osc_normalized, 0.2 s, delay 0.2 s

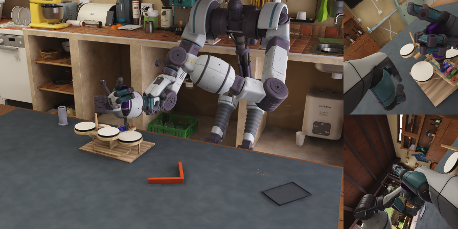R 768 -180 1018, -37 86 35, 93 34 15, 0, tips 90 115 98, 31 47 96, 7 39 77. L 803 -86 935, 0 0 -100, -99 17 0, 0, tips 24 -44 134, 27 -72 135, 9 -54 93. Base. Camera 2140 709 1547, -82 -44 -37, -47 88 0

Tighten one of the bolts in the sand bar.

[0.006, 0.005, 0.027, 0.003, 0.002, -0.011, 1.00, 0.000, 0.000, 0.000, 0.000, 0.000, 0.000, 0.000, 0.000, 0.000, 0.000, 0.000, 0.000, 0.000, 0.000, 0.000, 1.00, 0.000, 0.000, 0.000, 0.000, 0.000, 0.000, 0.000, 0.000, 0.000, 0.000, 0.000, 0.000]
